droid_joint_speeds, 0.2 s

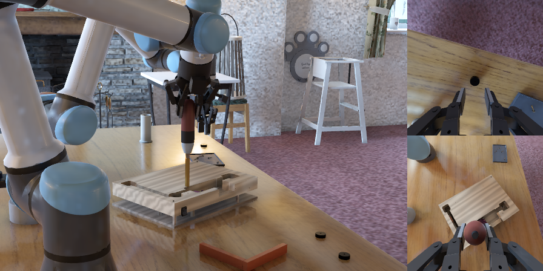R joints 17 -15 122 117 64 -66, 373 -71 267, 3 47 -88, 100 -7 0, 33. L joints -28 23 104 128 90 -13, 633 573 72, -1 -1 -100, 26 -97 0, 35. Camera -56 -1439 525, 32 92 -22, 95 -32 2

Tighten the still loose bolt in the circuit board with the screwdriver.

[-0.01, 0.03, 0.12, 0.14, 0.00, -0.01, 0.73, 0.00, 0.00, 0.00, 0.00, 0.00, 0.00, 0.59]
